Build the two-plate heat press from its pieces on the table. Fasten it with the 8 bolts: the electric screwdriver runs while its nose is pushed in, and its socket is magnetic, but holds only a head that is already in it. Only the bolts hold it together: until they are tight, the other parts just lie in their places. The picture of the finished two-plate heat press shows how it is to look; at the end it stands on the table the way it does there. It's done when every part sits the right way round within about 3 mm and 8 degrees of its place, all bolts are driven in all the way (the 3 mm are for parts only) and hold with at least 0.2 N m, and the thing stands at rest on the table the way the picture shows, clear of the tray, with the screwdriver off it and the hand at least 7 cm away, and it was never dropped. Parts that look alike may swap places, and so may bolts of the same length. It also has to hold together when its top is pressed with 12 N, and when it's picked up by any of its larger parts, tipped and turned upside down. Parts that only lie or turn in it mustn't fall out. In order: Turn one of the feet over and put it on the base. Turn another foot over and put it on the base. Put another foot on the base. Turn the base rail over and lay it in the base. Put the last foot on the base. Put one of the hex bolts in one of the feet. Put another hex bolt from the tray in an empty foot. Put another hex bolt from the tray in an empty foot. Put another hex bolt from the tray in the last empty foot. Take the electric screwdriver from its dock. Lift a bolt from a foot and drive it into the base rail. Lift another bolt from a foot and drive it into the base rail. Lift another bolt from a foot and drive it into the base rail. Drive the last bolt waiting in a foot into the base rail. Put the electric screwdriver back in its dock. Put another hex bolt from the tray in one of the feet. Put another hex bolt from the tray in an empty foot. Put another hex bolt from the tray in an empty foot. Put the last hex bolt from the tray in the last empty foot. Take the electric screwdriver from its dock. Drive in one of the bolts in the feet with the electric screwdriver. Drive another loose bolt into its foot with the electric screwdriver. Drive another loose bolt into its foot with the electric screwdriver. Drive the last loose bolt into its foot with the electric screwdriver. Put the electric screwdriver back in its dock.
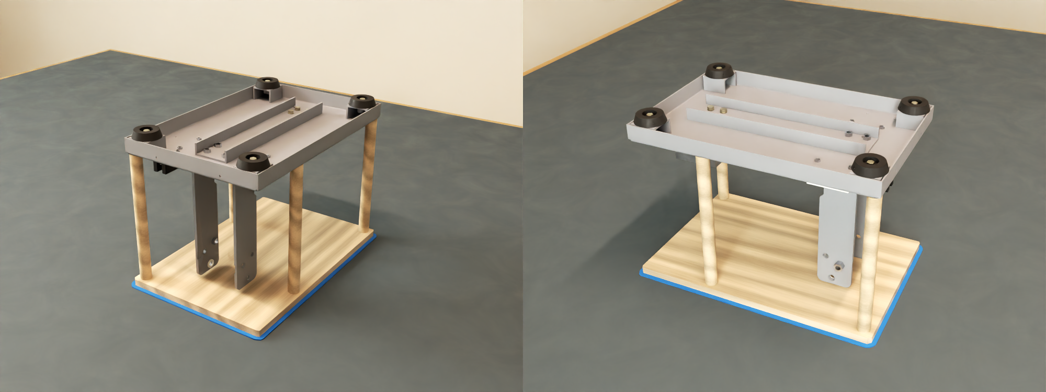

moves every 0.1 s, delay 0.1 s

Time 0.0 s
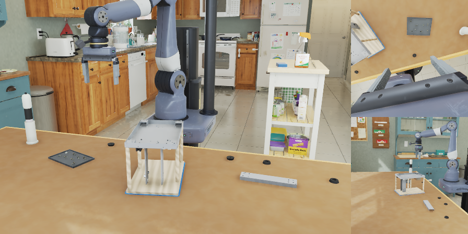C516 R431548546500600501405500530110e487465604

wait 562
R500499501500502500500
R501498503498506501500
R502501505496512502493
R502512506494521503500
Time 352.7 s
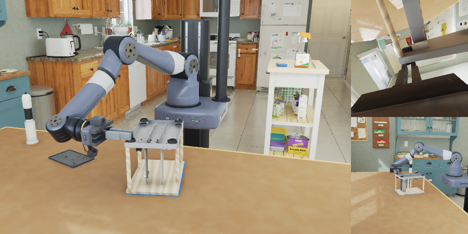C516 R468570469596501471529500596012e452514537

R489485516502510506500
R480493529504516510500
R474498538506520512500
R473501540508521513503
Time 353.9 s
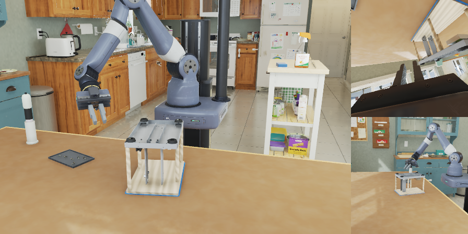C516 R430577512521563426596500526020e457468577

R457526524518527502500
R456529522519528501503
R457529520519526500500
R457530519518526498500
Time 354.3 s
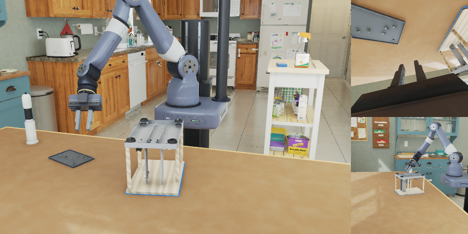C516 R414587521496580440600499492027e455469577

R458530517516525496500
R461530516514523496500
R466528515512519496500
R472524512510515496500
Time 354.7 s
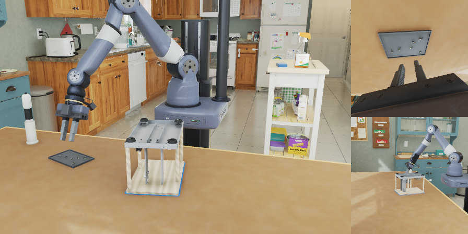C516 R396600529484592463591500458027e447478573

R480520509507511497500
R489516506504507498500
R495509503
R498505501
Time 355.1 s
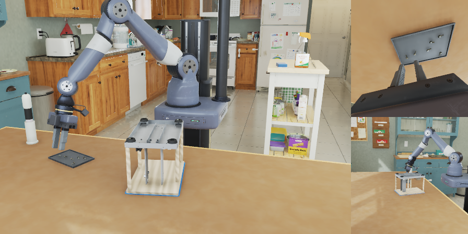C516 R389608532484595474584500446027e443484571

hold
hold
hold
hold
hold
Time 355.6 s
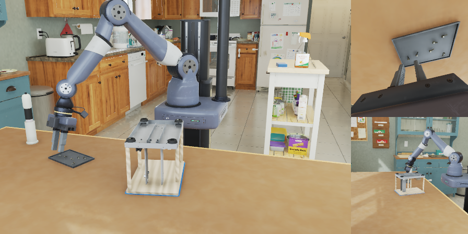C516 R389609532484595474584500446027e442485571

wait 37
R500499500500500500485
R500504499500501500500
R499510498500502500500
R499511499
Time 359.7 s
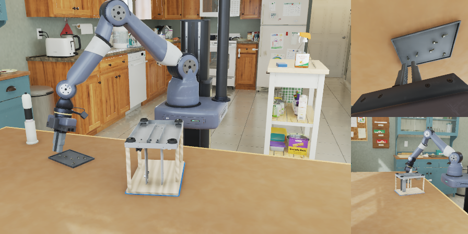C516 R388611532483595475583500445012e441486570

R500508500
R501505500
R501503500
R500502500
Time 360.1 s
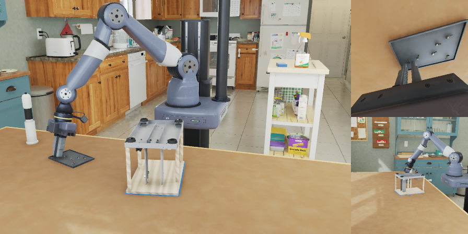C516 R388614531483595475583500444012e440488569

R500502501500501500500
hold
hold
R501501501500500500488
hold
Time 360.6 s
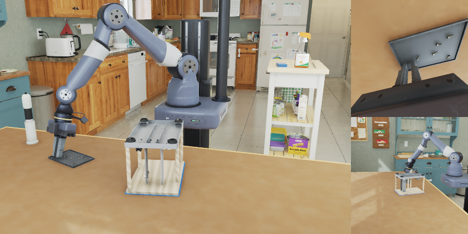C516 R388614531483595475583500444012e440488569

hold
R501501500
hold
hold
hold
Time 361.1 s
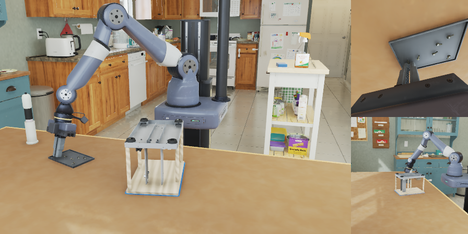C516 R388614532483595475583500444006e440488569

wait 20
R502495500500499499500
R502484500501497498500
R503471500501492495500
R506461500501485490500
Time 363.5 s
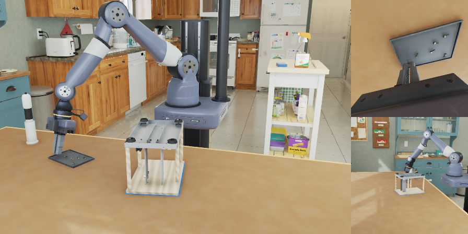C516 R389608531488596475586497449006e442485571

R516460498500480486500
R530464496498476484500
R540470494495474483500
R546473494492474482500
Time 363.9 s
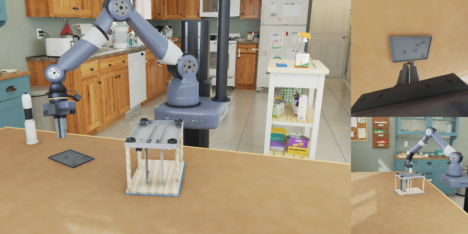C516 R402591530522594473595473485006e445480574

R547479494489475482500
R546482493486475483500
R545484493484475483500
R544485493482477484500
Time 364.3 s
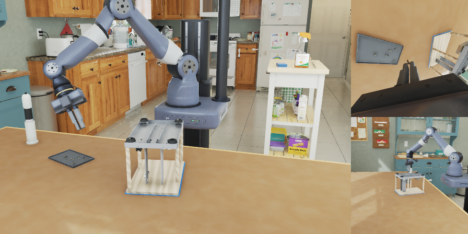C516 R419584527550581469586454521006e445480574

R544485493479479485500
R543485493478482486500
R543484493476483486500
R542484494475484486500
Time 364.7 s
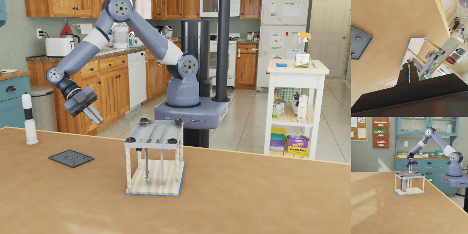C516 R437577524575556465564452559006e444482572

R541484494474487487500
R541484494472489488500
R542484494472491489500
R542484493472493489500
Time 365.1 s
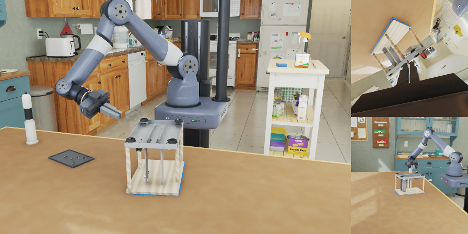C516 R455570521589527462545472585006e444485568

R540486494474495490500
R535489494478497492500
R527494496484498494500
R518500498491499497500
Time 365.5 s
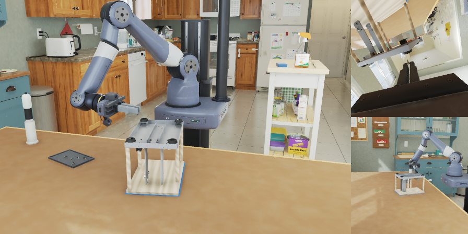C516 R471566518593502462538498593006e445488562

R511502500495500498500
R506502500
R503501500
hold
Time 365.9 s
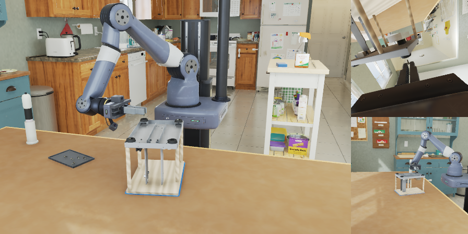C516 R473567518593499462538500593006e445489560

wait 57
R501500501
R500503502
R499506502
R499507502
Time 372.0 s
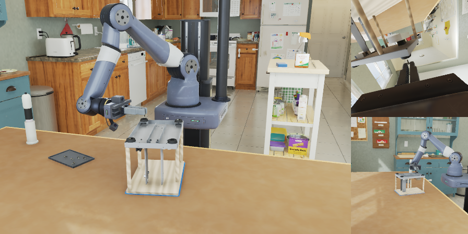C516 R473568518593500462538500593006e445490560

R500506501
R500504500
R500502500
R501501500
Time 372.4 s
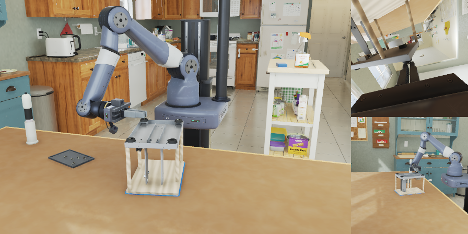C516 R473570518593500462538500593006e444492559

hold
R501500501
R500500502
R499500501
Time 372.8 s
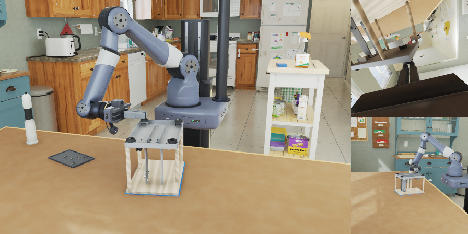C516 R473571518593500462538500593006e444492559

hold
R501501500
hold
hold
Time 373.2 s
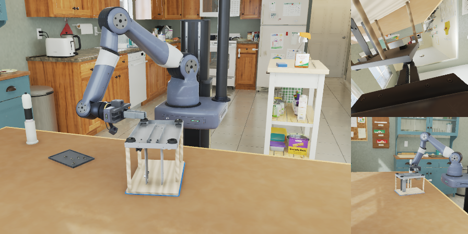C516 R473571518593500462538500593006e444492559

hold
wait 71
R500500501
R500501501500500500514
R500501500500500500506
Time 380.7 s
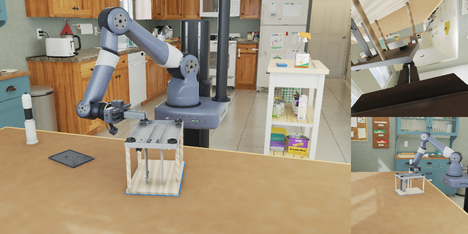C516 R473571518593500462538500593016e443493559

hold
hold
R500495502
R498486503
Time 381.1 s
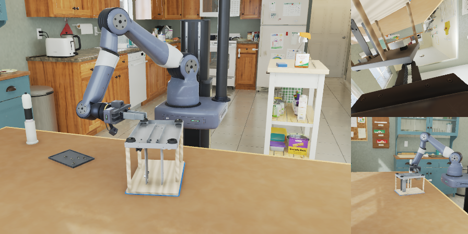C516 R473571518593500462538500593012e444492559

R491481509
R476486520
R466494527498499502505
R464500526494498508500
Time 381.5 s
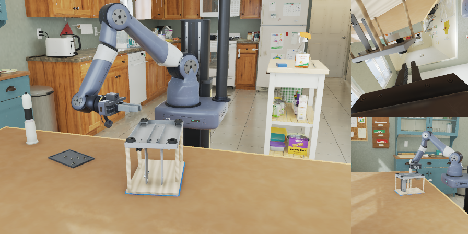C516 R464565525593500462538501593013e441489567

R468505521489496514500
R474508515484494520500
R479511510481492524500
R480512507479490525500
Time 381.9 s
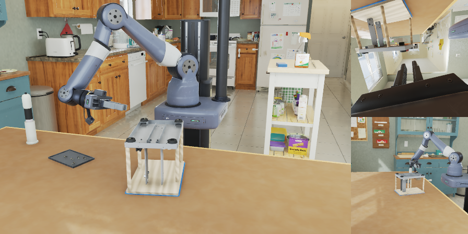C516 R451569532593518468526530592017e439487572

R481512505479488525500
R482512504480487524500
R483512504480485523505
R483511503481483522500
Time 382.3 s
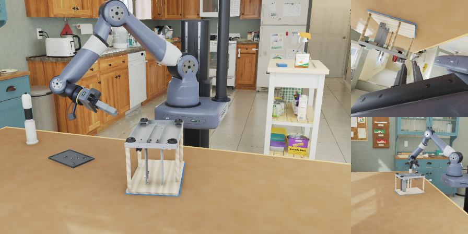C516 R443574534587542476492562578021e441485573

R483511502481483521500
R483512501481481521500
R484512501482480521500
R485510501483479520500
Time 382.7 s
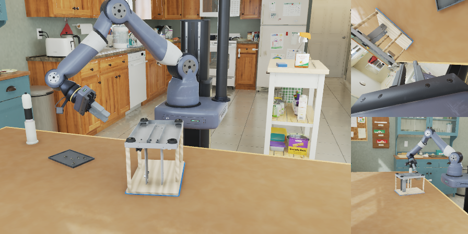C516 R435579535577562484453571551022e443483572

R485510501483477519500
R485511501484476519500
R485511501485476518500
R485510501486475517500
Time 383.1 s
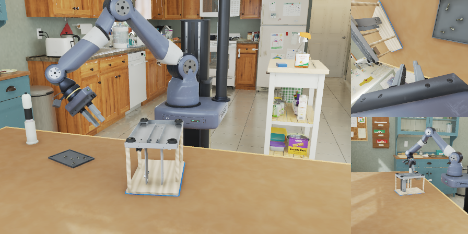C516 R429584535561579491422562512022e446480571

R485510500486474517505
R485510499487473517500
R484510499488472517500
R484510499490472516500
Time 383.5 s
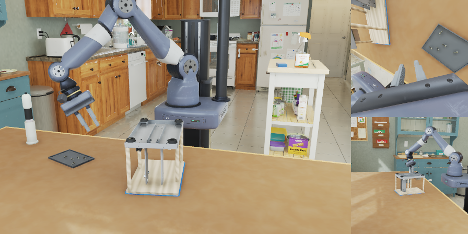C516 R421589535540591496415536462027e449478570

R485509499491472515500
R484509498491471516500
R484509498492471516500
R485509498494471515500
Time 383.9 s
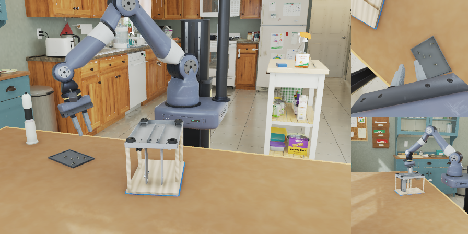C516 R415593534522597497431514429027e452476569

R484509498495470515500
R483509498496470515500
R484509498496469515500
R484510498497469514500
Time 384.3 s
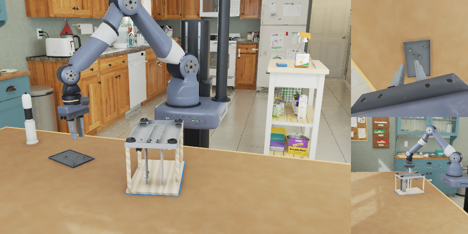C516 R407598533502600496469497405027e453476568

R484510498499470514500
R483510497500470515500
R483511497500469515500
R483512497501470515500
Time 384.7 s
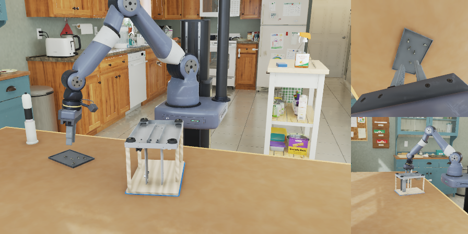C516 R400602531484598492515494401027e452478566

R484512498501474514500
R489511499501483509500
R492509499501492505500
R496506500500497502500
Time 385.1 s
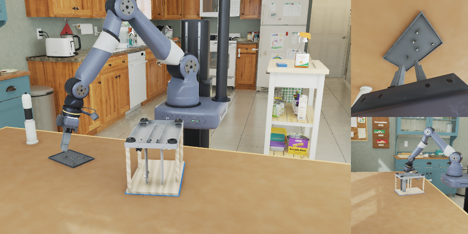C516 R394608530473595488543500410027e449481565

R498503500
hold
hold
hold
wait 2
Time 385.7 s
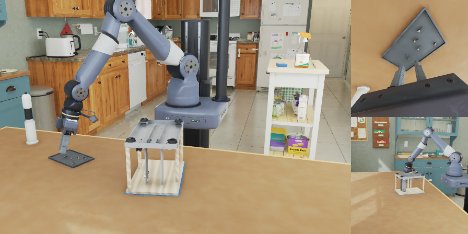C516 R394609530472595487543500410027e448482565

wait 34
R501500501500500500485
R500506500500501500500
R500512500500502500500
R500512500
R500507500
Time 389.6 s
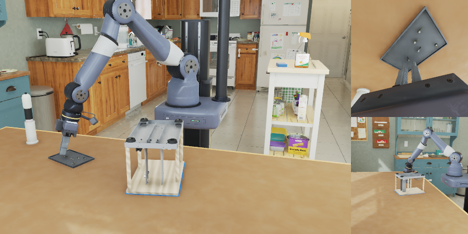C516 R394612530472595488542500409012e447485563

R500504500
R500503500
R500502500
hold
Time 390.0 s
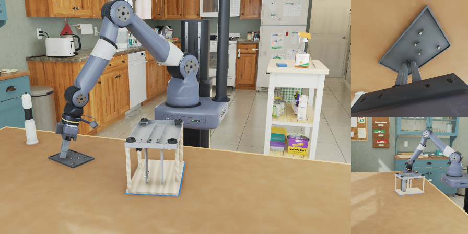C516 R393614530472595488542500409012e446486563

R500501500500500500488
hold
hold
R500501501
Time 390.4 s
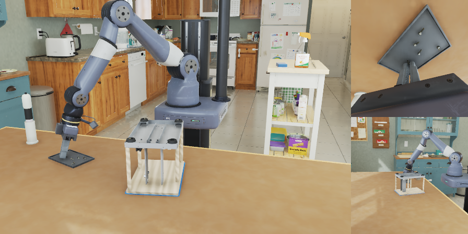C516 R393614530472595488542500409006e446486563

hold
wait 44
R501497501501500500500
R501485501
R502470501502500499500
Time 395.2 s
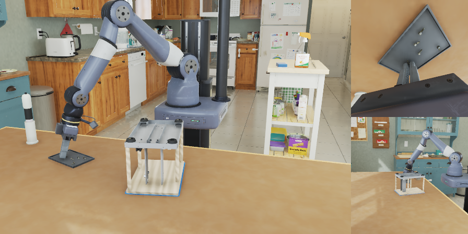C516 R393612530472595488542501409006e447484563

R505459501505499497500
R513454499508498497500
R525457497510498498500
R536462495510499499500
